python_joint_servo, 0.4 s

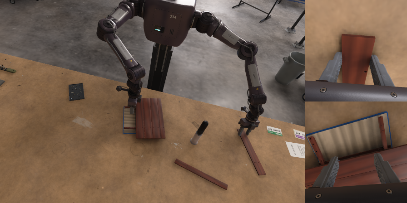R joints 88 15 -108 71 -72 3 51, 542 -72 109, 0 0 -100, -100 -10 0, 60. L joints 68 69 -111 49 -36 17 -77, 458 670 14, 24 9 -97, -34 94 0, 47. Torso joints 760. Base. Camera 1227 84 1038, -64 -4 -77, -21 97 12
right.servo_j([1.529, 0.258, -1.880, 1.234, -1.258, 0.059, 0.896])
right.gripper.move(0.060)
left.servo_j([1.191, 1.205, -1.944, 0.850, -0.625, 0.297, -1.344])
left.gripper.move(0.047)
torso.move(0.760)
base.move(0.000, 0.000, 0.000)

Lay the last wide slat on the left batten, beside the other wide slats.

right.servo_j([1.527, 0.326, -1.861, 1.298, -1.206, 0.073, 0.824])
right.gripper.move(0.068)
left.servo_j([1.232, 1.243, -1.939, 0.909, -0.661, 0.265, -1.356])
left.gripper.move(0.037)
